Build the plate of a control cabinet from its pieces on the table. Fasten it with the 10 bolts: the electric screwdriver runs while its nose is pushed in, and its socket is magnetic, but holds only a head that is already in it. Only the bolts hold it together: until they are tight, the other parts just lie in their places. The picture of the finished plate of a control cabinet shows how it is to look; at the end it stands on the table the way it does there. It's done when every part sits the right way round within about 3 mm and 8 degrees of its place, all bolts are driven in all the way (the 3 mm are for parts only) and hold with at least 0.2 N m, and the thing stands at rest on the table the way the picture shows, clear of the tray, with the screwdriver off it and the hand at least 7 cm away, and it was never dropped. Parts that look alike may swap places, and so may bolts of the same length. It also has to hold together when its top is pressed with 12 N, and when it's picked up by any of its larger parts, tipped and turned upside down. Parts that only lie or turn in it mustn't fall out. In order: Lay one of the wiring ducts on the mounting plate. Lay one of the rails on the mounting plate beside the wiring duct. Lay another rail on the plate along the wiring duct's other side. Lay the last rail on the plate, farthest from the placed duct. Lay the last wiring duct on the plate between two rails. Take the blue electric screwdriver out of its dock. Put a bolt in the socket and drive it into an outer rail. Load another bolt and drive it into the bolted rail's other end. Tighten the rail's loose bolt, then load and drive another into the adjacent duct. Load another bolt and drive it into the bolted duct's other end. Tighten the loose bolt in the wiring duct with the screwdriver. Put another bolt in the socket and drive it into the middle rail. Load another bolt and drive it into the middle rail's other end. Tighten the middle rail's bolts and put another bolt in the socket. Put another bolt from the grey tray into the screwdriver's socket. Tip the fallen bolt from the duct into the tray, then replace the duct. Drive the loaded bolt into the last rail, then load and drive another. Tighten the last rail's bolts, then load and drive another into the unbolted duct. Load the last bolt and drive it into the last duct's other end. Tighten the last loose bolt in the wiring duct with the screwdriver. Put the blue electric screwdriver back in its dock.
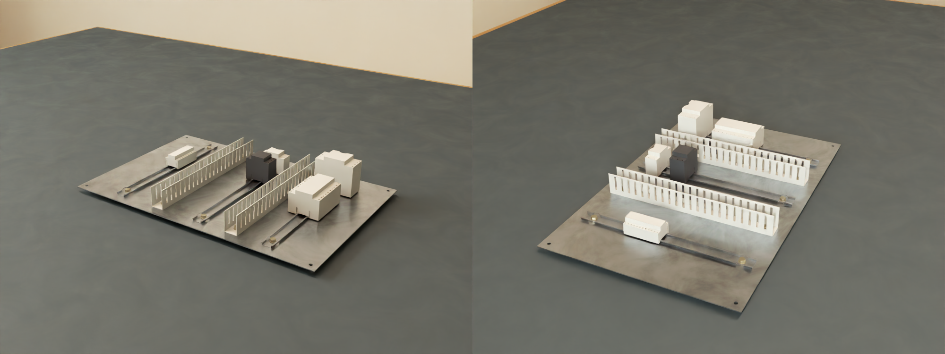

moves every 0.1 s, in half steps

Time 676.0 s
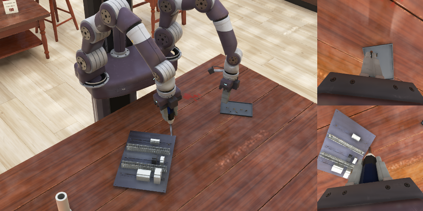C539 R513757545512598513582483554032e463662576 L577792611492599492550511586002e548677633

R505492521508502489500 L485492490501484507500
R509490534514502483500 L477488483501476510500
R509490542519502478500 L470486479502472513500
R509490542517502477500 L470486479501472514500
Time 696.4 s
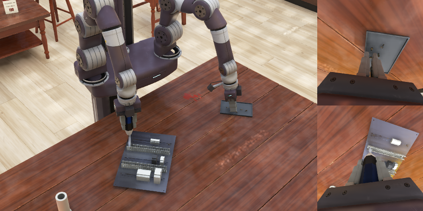C539 R472770544500600499595500530032e450656577 L588800606522597495522500598009e548682628

R499500502
R500500500
R498502499
R497502501
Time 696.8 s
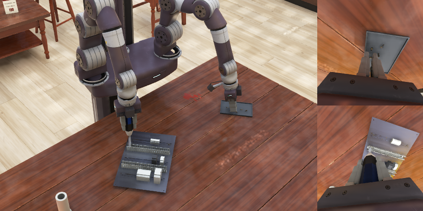C539 R472771544501600500595500530032e450656576 L588800606522597495522500598009e548682628

R499496502
R499496502
hold
hold
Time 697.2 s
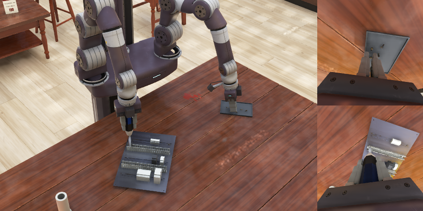C539 R472771544500600499595500530032e450656576 L588800606522597495522500598009e548682628

hold
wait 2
R499498502 L499498502499500497500
R499498506 L499500502498500492500
R499500506 L501502503498500487500
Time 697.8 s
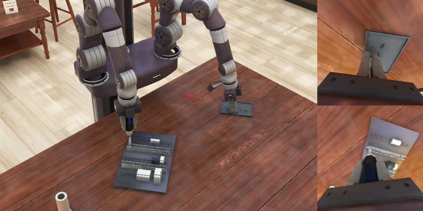C539 R472771544500600499595500530032e450656577 L588800606525597494522501598009e546683629

R496500503 L499504502496500486500
R496500498503500499500 L499506502497502489500
R500500500 L500508500e487516507
R503500504 L500508500499500497500e501508498
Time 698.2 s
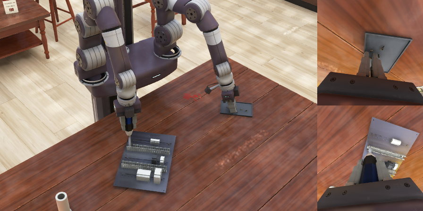C539 R472771544501600500595499530032e450656576 L588801606531595492523501597009e541688632

R497500505 L499506502
L499504502
R498500499 L499504502
R503500499
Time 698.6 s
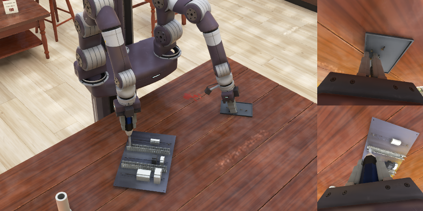C539 R472771544501600499595499530032e450656577 L589802606532594492522501597009e541688632

R503500504
R500498509
hold
hold
